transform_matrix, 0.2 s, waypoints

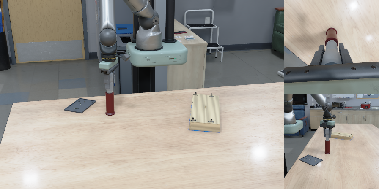R 465 -273 147, 0 -1 -100, 86 -51 0, 35. Base. Camera 2040 -420 771, -90 17 -39, 19 98 0
matrix: 0.509 0.861 -0.001 0.465 0.861 -0.509 -0.006 -0.273 -0.006 0.002 -1.000 0.147; gripper: 0.035
base: 0.000 0.000 0.000

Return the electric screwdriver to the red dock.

matrix: 0.507 0.862 -0.003 0.466 0.862 -0.507 -0.004 -0.271 -0.005 -0.001 -1.000 0.148; gripper: 0.060
